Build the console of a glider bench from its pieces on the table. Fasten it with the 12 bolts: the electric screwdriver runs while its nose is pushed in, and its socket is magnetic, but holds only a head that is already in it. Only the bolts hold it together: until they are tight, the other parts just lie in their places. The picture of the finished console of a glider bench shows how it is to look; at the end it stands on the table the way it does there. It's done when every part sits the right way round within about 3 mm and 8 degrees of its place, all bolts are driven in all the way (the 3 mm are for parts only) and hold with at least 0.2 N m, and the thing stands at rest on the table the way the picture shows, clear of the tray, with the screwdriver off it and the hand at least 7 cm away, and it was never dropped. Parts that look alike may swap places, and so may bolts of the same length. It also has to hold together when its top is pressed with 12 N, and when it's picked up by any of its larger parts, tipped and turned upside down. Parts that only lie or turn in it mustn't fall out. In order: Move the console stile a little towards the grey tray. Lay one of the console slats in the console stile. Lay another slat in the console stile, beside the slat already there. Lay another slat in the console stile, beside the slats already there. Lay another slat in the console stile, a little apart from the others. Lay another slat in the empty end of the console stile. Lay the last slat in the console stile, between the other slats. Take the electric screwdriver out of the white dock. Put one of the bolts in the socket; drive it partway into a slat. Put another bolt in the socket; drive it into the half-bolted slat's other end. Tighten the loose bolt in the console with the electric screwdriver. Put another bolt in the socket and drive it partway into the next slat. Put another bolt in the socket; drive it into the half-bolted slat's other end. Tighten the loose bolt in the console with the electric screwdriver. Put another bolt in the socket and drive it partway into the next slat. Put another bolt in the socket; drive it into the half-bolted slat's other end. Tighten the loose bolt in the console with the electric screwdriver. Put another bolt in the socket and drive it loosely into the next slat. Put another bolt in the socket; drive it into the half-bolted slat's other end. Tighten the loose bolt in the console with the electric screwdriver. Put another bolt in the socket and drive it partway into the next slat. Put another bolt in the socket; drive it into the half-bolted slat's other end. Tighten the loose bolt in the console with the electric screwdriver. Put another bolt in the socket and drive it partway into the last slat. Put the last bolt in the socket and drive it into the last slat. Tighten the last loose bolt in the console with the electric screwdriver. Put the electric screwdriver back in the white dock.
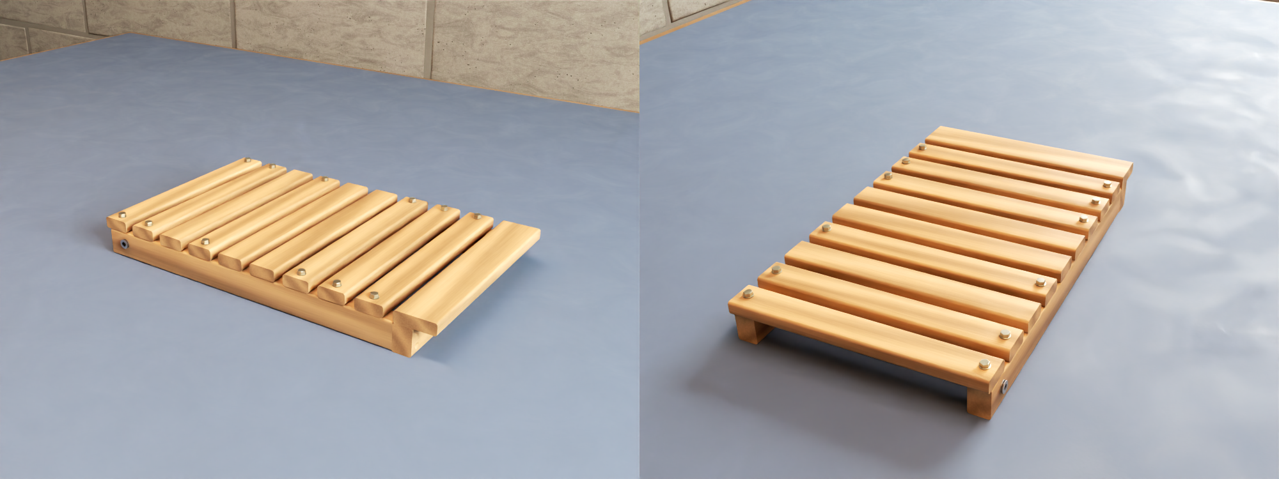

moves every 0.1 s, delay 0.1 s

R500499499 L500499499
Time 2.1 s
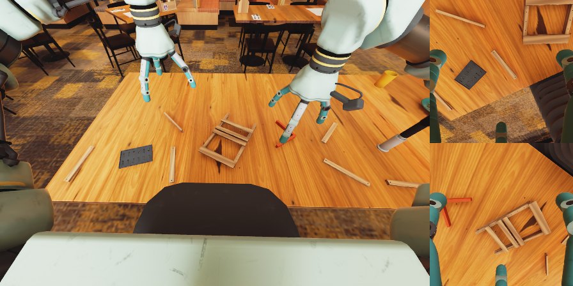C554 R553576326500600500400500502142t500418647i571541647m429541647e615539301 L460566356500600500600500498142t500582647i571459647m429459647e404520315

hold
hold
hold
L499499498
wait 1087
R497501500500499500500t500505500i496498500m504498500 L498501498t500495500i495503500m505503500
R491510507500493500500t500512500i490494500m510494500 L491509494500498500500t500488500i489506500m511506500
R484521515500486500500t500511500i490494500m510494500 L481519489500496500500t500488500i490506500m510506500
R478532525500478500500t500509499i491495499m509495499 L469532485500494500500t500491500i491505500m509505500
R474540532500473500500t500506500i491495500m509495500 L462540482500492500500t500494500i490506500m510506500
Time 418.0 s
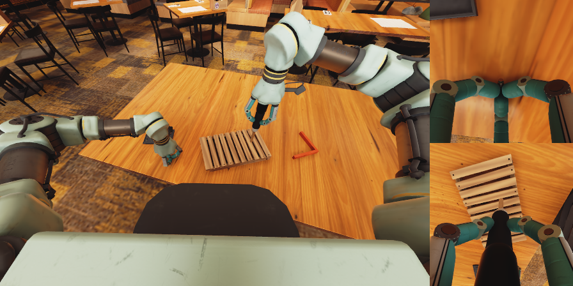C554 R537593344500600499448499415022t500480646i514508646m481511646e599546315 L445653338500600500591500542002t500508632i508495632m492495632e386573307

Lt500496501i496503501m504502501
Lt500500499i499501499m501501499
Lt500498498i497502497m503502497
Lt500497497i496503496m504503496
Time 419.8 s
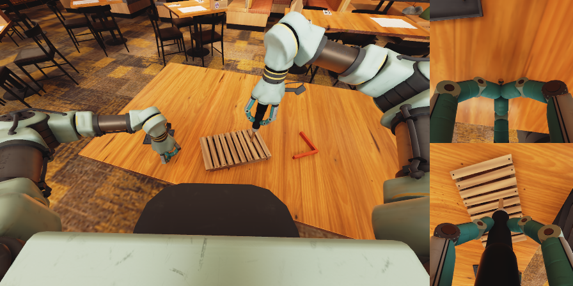C554 R537592344500600499448500415022t500480646i514508646m481511646e599546314 L445645338500600500591500542000t500507632i507495632m493496632e384568307

hold
hold
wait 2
L500498499
hold
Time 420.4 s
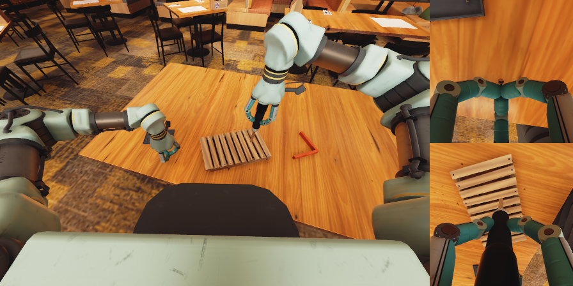C555 R537592344500600499448499415022t500480646i514508646m482511646e599546314 L445644337500600500591500542000t500507632i507495632m493496632e384567307

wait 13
Ri476485483
hold
hold
hold
R500496499i476486483 L500497499
R501484498 L500486499
R501469498 L501473499501502499500
R496457499500500502500 L503465499507510495500
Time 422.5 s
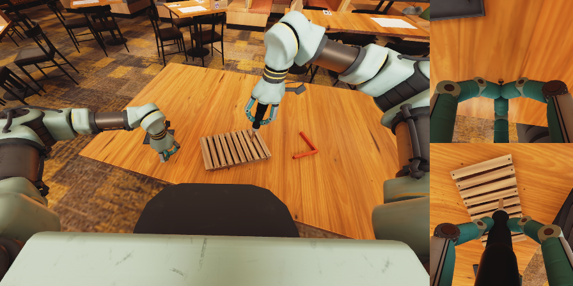C555 R537590344500600499448499415022t500480646i514508646m482511646e599543314 L445642337500600500591500542000t500507632i507495632m493496632e384565307

R489454500499500505500 L506465498514521491500
R479461503497500510500 L510469500522531487500
R471471506496500516500 L513472502526538484500
R465480508495500520500 L514474504529542482500
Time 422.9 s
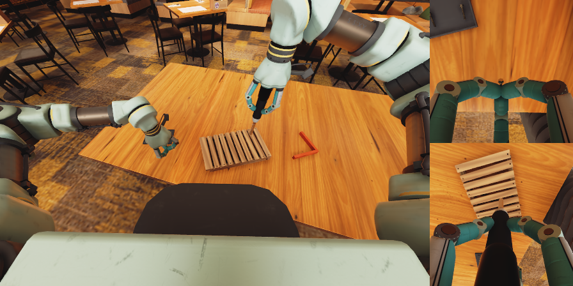C554 R533577345494600497448494415022t500480646i514508646m482511646e596538315 L448631338512598515597485518000t500507632i507496632m493496632e376562300

R462484509494500522500 L514475504530543481500
R462486510494500523500 L514476504530541480500
R462486510494501523500 L514475505529538478500
R465488509494501521500 L514475505525529475500
